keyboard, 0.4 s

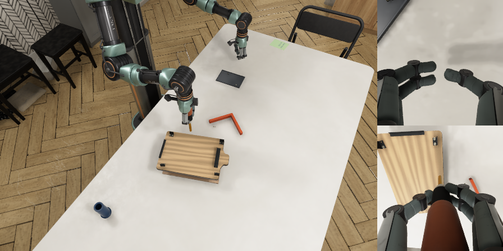R -44 835 600, 3 100 5, 21 -6 98, 18, tips 0 -18 145, 12 16 146, -12 18 146. L 252 1038 1196, 0 100 1, -30 -1 95, 11, tips 0 15 130, 12 -14 131, -12 -14 131. Base. Camera 1088, -4 83 56, 100 5 0

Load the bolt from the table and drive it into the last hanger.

R> d65 f15 w49 i4 q19 l2 x15 L> x1
